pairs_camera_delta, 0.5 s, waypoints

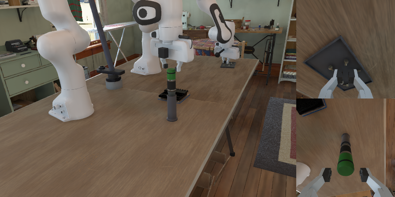R 92 -126 934, 6 92 39, 65 27 -72, 55. L 565 -269 1717, 6 92 40, -54 -30 78, 11. Camera 1251, -6 -92 -39

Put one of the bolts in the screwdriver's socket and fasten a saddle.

R: position x=+2 y=+33 z=+14 | L: position x=+0 y=+0 z=+0
